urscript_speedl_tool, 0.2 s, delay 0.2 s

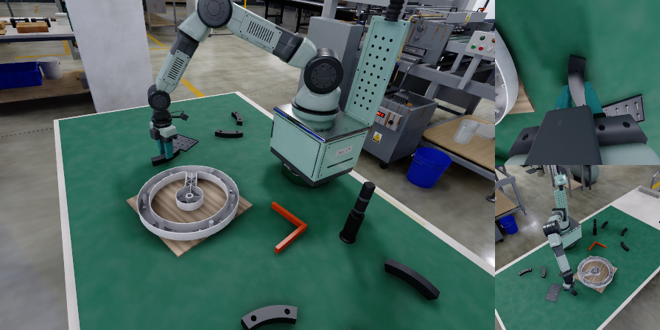R -275 583 865, 0 100 0, -77 0 64, 28. Camera 616, 4 58 81, 100 -6 0

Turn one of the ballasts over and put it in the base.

speedl(in_tool([0.075, -0.147, -0.082, -0.03, -0.02, 0.32]), a=5)
rq_move(254)
